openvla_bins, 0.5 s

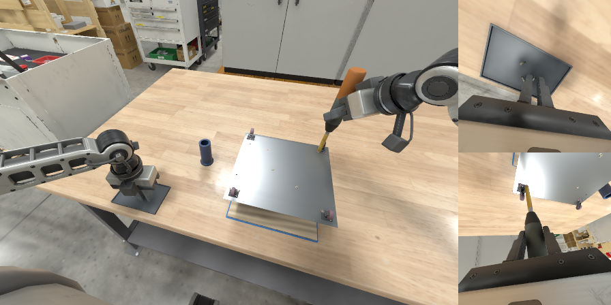R 263 -92 455, -19 5 98, -96 20 -20, 34. L -248 132 556, 0 69 72, 100 3 -2, 11. Base. Head 16 46. Camera 507, 0 -70 -72

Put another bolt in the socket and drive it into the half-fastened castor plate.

128 128 128 128 128 128 0 128 130 126 128 124 124 25 128 128 128 128 128
